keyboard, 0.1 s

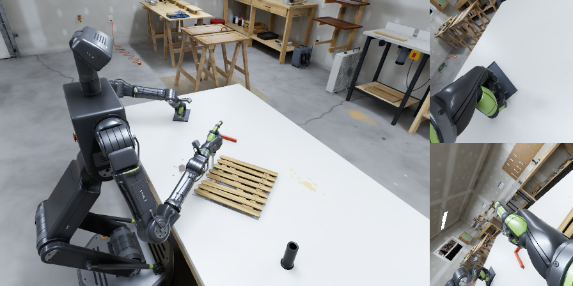R 3 703 1074, -24 -11 96, 96 -14 23, 0, tips 68 93 79, 22 38 70, 6 32 59, -11 29 57, -27 38 69. L -165 923 1520, 7 100 -3, -24 -1 -97, 0, tips 17 -37 106, 18 -58 108, 7 -43 74, -10 -40 66, -22 -39 59. Base. Camera 942, 2 59 81, 100 -4 0

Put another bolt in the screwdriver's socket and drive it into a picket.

R> f1 L> a1 f2
